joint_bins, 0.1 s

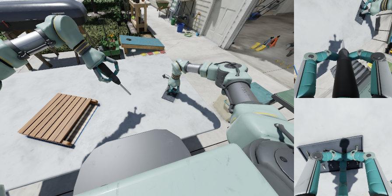R joints 81 42 -102 67 -114 84 -96, 578 -356 762, -1 0 -100, 12 -99 0, 0, tips 0 -8 132, 7 4 132, -7 4 132. L joints 99 28 -88 80 -87 96 -57, 527 44 1033, -18 -48 -86, 22 -87 44, 27, tips 0 23 132, 17 -10 133, -20 -11 132. Torso joints 323. Base. Head -15 50. Camera 101 -21 1352, 61 -16 -77, -26 -97 0

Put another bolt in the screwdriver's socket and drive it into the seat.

129 129 128 130 128 129 129 0 128 128 128 128 128 128 128 128 128 128 128 128 128 128 128 128 22 128 128 128 128 128 128 128 128 128 128 128 128 128 128 128
